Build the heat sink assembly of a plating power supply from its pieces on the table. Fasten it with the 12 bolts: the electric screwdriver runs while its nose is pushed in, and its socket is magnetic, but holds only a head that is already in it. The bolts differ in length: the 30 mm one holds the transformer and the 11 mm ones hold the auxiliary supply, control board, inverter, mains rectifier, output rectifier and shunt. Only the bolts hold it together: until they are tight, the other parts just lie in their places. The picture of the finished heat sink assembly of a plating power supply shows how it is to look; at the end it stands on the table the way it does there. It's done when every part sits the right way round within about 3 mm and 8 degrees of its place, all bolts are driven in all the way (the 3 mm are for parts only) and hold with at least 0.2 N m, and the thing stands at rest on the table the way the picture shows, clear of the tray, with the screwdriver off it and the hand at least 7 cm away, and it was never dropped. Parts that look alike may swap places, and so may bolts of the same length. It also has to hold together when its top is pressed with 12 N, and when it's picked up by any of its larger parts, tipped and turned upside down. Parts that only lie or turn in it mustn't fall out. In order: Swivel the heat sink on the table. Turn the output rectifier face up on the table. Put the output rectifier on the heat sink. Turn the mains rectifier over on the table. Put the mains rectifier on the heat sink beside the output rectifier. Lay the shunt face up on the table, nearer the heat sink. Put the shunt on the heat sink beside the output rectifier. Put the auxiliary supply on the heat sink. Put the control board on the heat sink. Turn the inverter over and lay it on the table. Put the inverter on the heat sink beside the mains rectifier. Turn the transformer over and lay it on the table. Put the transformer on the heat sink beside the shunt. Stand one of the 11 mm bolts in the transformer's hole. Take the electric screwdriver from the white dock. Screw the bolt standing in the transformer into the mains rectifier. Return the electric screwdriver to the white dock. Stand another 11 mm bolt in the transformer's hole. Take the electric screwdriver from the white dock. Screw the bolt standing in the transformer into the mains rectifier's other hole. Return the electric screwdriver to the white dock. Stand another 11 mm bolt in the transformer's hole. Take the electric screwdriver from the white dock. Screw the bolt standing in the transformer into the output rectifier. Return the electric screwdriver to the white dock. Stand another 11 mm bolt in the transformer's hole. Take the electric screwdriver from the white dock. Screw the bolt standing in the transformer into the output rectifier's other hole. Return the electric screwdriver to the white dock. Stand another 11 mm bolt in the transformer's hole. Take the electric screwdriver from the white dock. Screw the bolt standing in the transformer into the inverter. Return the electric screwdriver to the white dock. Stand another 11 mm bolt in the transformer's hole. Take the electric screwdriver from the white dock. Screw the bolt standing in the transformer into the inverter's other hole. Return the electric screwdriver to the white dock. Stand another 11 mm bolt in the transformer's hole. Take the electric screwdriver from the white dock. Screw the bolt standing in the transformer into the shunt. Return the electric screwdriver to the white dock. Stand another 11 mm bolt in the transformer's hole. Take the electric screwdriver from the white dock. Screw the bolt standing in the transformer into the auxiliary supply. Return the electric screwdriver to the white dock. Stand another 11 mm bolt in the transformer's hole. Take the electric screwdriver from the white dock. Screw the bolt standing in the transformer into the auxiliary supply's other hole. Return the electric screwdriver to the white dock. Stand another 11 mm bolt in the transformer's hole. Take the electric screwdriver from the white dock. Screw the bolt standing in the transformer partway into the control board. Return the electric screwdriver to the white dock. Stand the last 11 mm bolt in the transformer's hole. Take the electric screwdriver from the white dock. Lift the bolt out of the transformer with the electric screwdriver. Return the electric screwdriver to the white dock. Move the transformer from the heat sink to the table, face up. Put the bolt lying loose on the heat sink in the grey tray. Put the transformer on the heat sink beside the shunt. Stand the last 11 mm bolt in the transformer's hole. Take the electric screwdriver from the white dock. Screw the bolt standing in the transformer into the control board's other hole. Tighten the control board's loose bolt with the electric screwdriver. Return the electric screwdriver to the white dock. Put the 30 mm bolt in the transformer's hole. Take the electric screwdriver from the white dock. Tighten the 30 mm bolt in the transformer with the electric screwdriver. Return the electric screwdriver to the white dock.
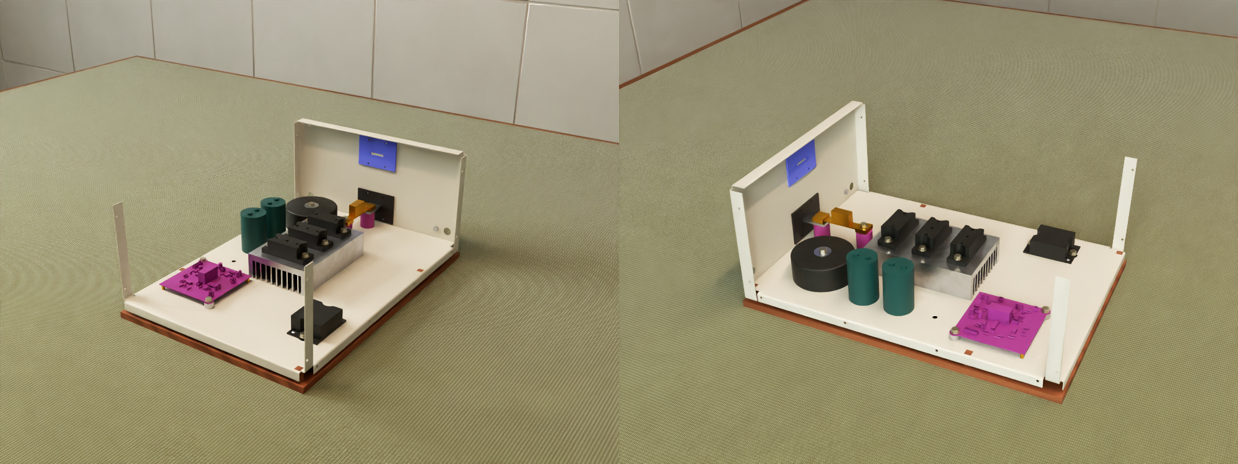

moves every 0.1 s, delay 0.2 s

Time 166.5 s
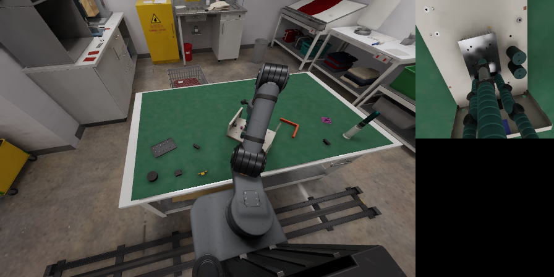C553 R571674407501600500495500400040e556563364

hold
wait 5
R500499500
R500496500
R500492500
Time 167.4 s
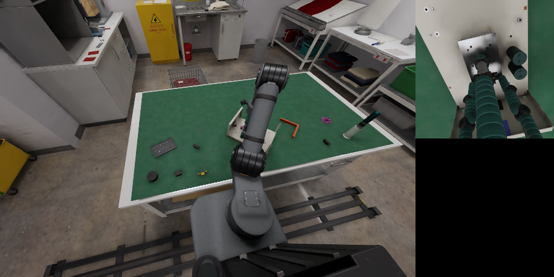C553 R571674407501600500495500400054e555563364

R500488500
R500485500
R500486500
R500489500
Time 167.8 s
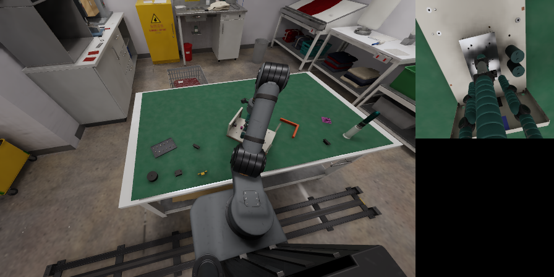C553 R571671407501600500495500400054e555562362

R500494500
hold
hold
hold
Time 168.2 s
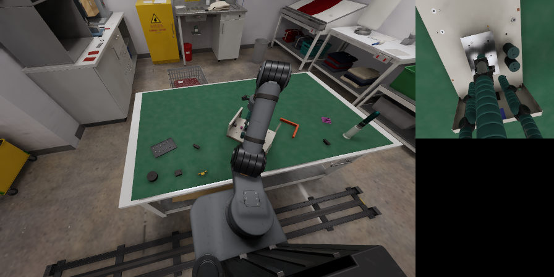C553 R571666407501600500495500400054e555560360

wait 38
R499498500500500500526
R496493499
R490485497500499500500
R484476495500498500500
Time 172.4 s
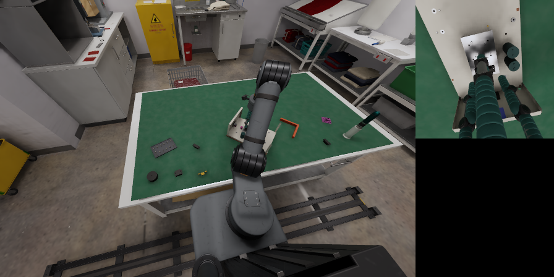C553 R571665407501600500495500400055e554560360

R478470492
R473470490499498500500
R466476488499497500500
R459486487499496501500
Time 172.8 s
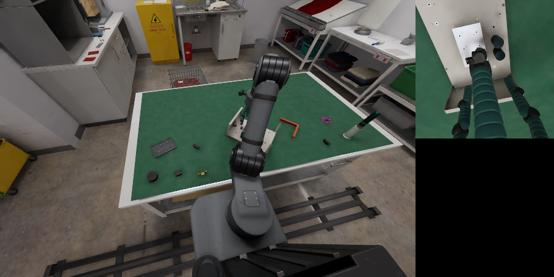C553 R563654404501600501497501400080e549554355

R454493486499496501500
R452498484499496500500e469489488
R451500483499496500500
R450500484499496500500
